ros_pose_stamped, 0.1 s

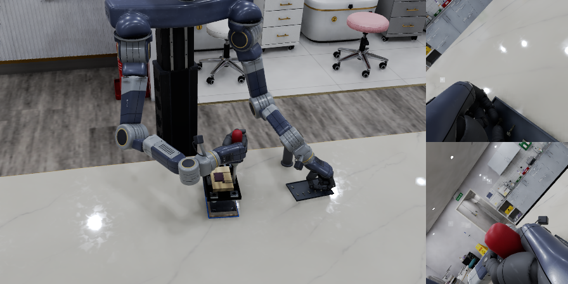R 399 59 243, -77 63 6, 63 77 9, 0, tips 35 62 104, 20 35 71, 5 36 68, -9 32 63, -22 31 60. L 512 342 -1, 4 5 -100, -52 -85 -7, 0, tips 17 -36 106, 18 -58 108, 6 -43 74, -10 -40 66, -21 -39 60. Base. Camera 1620 -558 1149, -76 32 -57, 38 93 2
right_pose: {position: {x: 0.3986, y: 0.0591, z: 0.2430}, orientation: {x: -0.202, y: -0.655, z: -0.274, w: 0.675}}
right_gripper: {position: 0.0000}
right_thumb: {thumb_x: 0.0353, thumb_y: 0.0617, thumb_z: 0.1037}
right_index: {index_x: 0.0196, index_y: 0.0354, index_z: 0.0711}
right_middle: {middle_x: 0.0055, middle_y: 0.0361, middle_z: 0.0684}
right_ring: {ring_x: -0.0090, ring_y: 0.0323, ring_z: 0.0634}
right_little: {little_x: -0.0215, little_y: 0.0312, little_z: 0.0602}
left_pose: {position: {x: 0.5120, y: 0.3425, z: -0.0015}, orientation: {x: -0.962, y: 0.272, z: -0.013, w: 0.030}}
left_gripper: {position: 0.0000}
left_thumb: {thumb_x: 0.0174, thumb_y: -0.0357, thumb_z: 0.1059}
left_index: {index_x: 0.0185, index_y: -0.0580, index_z: 0.1077}
left_middle: {middle_x: 0.0062, middle_y: -0.0431, middle_z: 0.0742}
left_ring: {ring_x: -0.0098, ring_y: -0.0400, ring_z: 0.0659}
left_little: {little_x: -0.0210, little_y: -0.0388, little_z: 0.0598}
base: {forward: 0.0000, left: 0.0000, turn_left: 0.000}

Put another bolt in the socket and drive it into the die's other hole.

right_pose: {position: {x: 0.4005, y: 0.0589, z: 0.2360}, orientation: {x: -0.201, y: -0.646, z: -0.274, w: 0.683}}
right_thumb: {thumb_x: 0.0348, thumb_y: 0.0632, thumb_z: 0.1031}
right_index: {index_x: 0.0216, index_y: 0.0454, index_z: 0.0551}
right_middle: {middle_x: 0.0053, middle_y: 0.0450, middle_z: 0.0573}
right_ring: {ring_x: -0.0101, ring_y: 0.0442, ring_z: 0.0552}
right_little: {little_x: -0.0217, little_y: 0.0412, little_z: 0.0474}
left_pose: {position: {x: 0.5112, y: 0.3414, z: -0.0058}, orientation: {x: -0.962, y: 0.273, z: -0.012, w: 0.030}}
left_thumb: {thumb_x: 0.0176, thumb_y: -0.0395, thumb_z: 0.1062}
left_index: {index_x: 0.0185, index_y: -0.0530, index_z: 0.1077}
left_middle: {middle_x: 0.0062, middle_y: -0.0432, middle_z: 0.0744}
left_little: {little_x: -0.0209, little_y: -0.0388, little_z: 0.0599}
base: {forward: 0.0000, left: 0.0002, turn_left: 0.000}
